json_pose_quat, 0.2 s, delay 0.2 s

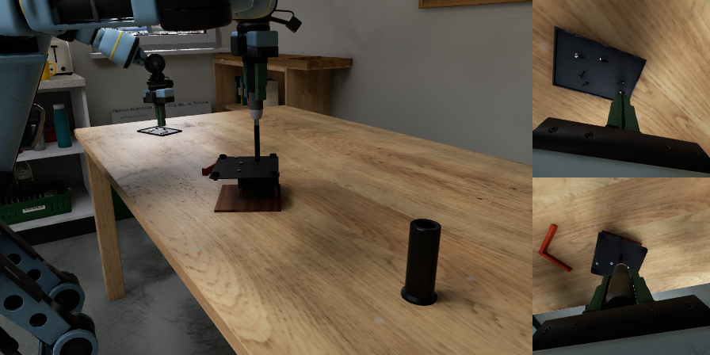R 484 -277 233, 0 0 -100, 0 -100 0, 35. L 504 498 45, 1 -6 -100, 47 -88 6, 2. Base. Camera 50 -1098 356, 46 83 -31, 87 -49 -2
{"right": {"position": [0.484, -0.277, 0.233], "rotation": [0.001, -1.000, -0.001, 0.001], "gripper": 0.035}, "left": {"position": [0.504, 0.498, 0.045], "rotation": [0.030, 0.970, 0.241, -0.002], "gripper": 0.002}, "base": [0.000, 0.000, 0.000]}

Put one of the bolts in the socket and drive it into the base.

{"right": {"rotation": [0.000, -1.000, 0.000, 0.001], "gripper": 0.000}, "left": {"position": [0.506, 0.402, 0.056], "rotation": [0.122, 0.987, 0.106, 0.001], "gripper": 0.000}}
